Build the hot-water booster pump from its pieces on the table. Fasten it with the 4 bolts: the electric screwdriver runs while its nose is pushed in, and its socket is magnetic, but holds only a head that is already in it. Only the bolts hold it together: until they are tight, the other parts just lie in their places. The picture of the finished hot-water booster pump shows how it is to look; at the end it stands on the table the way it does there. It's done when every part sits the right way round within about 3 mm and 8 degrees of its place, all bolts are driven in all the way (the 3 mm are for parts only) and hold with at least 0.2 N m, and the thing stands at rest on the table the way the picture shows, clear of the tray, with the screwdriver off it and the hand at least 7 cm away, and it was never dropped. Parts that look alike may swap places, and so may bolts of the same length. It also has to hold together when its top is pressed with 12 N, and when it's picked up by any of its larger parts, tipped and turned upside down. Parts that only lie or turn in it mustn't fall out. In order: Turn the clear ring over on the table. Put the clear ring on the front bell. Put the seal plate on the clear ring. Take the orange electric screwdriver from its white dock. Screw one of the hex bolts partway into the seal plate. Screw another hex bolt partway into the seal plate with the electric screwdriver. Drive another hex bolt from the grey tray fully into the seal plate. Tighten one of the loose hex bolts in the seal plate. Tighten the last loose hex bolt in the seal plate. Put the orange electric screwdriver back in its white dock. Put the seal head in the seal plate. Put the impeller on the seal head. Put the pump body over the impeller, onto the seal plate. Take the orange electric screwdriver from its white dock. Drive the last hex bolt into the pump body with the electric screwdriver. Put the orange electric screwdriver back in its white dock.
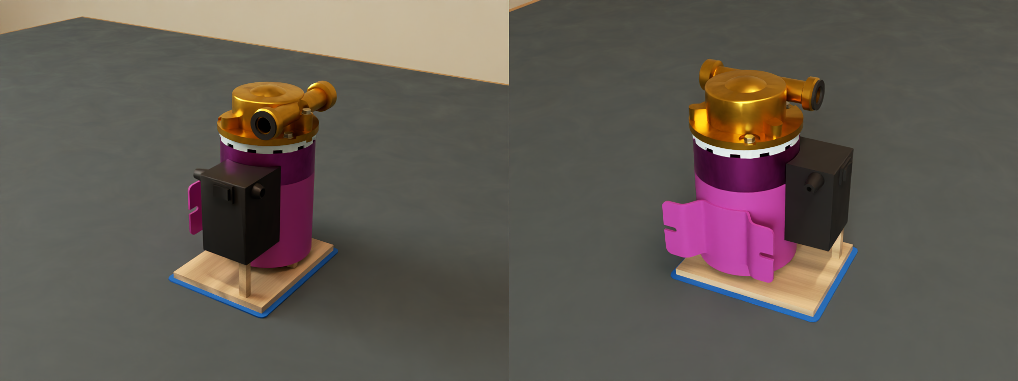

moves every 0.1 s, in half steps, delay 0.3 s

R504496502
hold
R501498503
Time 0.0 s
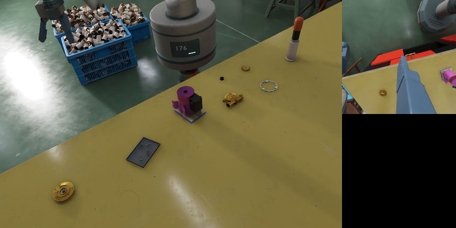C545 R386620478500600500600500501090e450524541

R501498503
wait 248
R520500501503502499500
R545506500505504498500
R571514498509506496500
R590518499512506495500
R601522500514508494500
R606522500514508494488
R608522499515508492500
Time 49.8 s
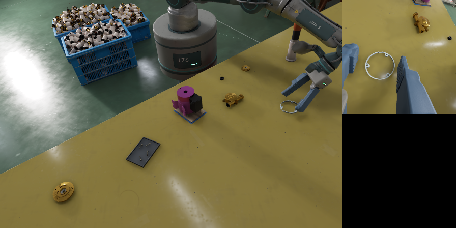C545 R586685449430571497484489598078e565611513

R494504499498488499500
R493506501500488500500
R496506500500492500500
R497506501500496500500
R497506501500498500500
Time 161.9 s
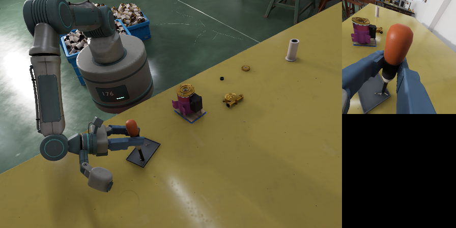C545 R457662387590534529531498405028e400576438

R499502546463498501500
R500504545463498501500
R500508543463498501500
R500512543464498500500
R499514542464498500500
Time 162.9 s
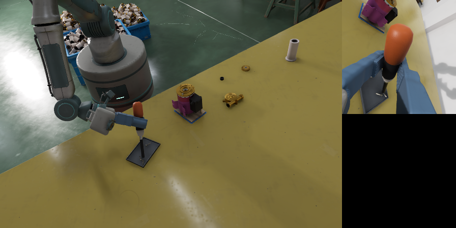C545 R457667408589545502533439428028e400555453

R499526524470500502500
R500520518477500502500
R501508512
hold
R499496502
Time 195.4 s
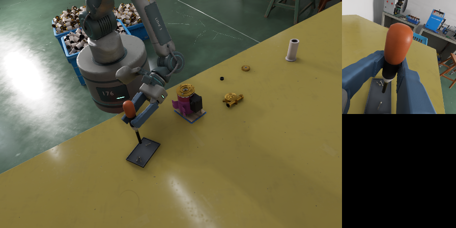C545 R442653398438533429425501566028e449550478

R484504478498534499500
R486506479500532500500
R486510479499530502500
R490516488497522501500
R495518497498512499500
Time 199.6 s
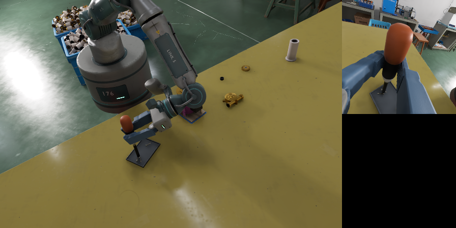C545 R441659393408533478477501597028e456572460

R501500503
R499500502
hold
R497498501
R498500504
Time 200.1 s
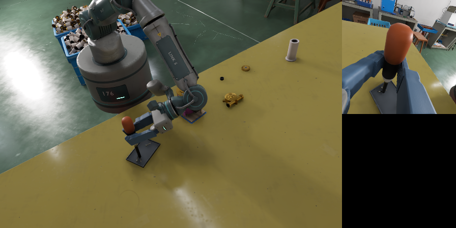C545 R441661393408534479478501597028e457573460

R498500504
R499500502
hold
R497500501
hold
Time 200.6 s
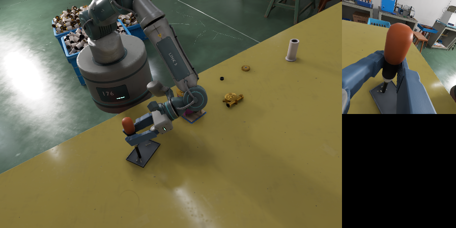C545 R441662393408534479478501597028e457574459

R499496502
R499496502
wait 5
R502496501500504500500
R506498496500510500500
R509498491499512502500
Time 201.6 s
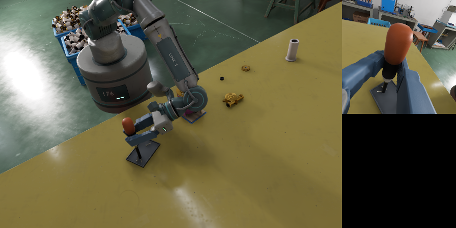C545 R441662393408534479478501597028e457574459

R506496488
R503494490498502499500
R499492497
R497492510493508496500
R497494523485518494500
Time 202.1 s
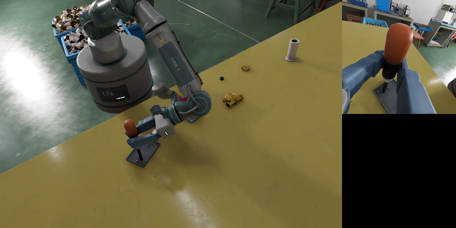C545 R443662391407533485484501599028e458579457

R495498531480526492500
R494502533478528491500
R494502533479530489500
R495502531479528489500
R496504529480528487500
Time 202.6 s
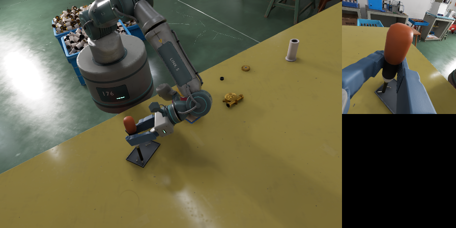C545 R443662394407536492496511599028e457578457

R496508529480528485500
R496510529481528484500
R496510529481526484500
R497510528481526481500
R498512526481526481500
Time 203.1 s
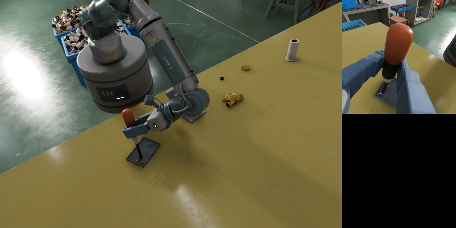C545 R442664402412546509524529593028e454576456

R498512526481526479500
R498514526481524479500
R499514524482522477500
R500516522482522477500
R501516521481522475500
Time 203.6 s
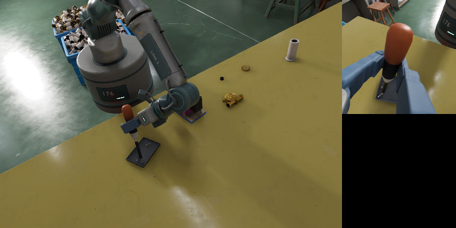C545 R442668409424562520551537577028e449569457

R499516520481522475500
R499516520481522475500
R500518518482520473500
R503518515483518471500
R502518514483518471500
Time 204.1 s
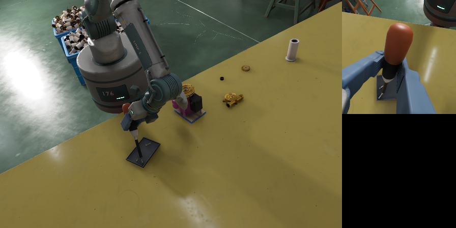C545 R442674415444580522573535558028e441559461

R503518513483516471500
R501518512485514472500
R501512507490510479500
R498502504494506490500
hold
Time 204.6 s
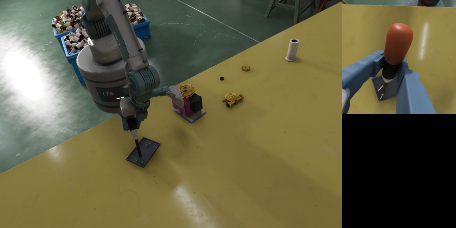C545 R443680418470594516589522539028e432550466

R499496502
hold
hold
hold
R499498502
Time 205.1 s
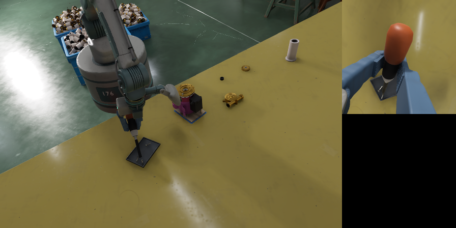C545 R443682419480597512593515533028e429547468

R499500502
R499500502
hold
R498498504
R498500504
hold
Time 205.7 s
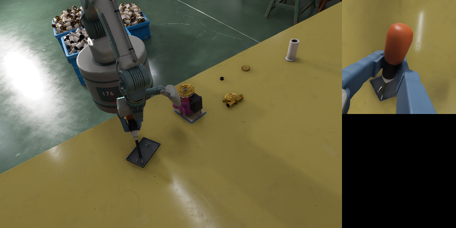C545 R443683419480597512593515534028e429548467

R499494502
hold
R497496501
hold
hold
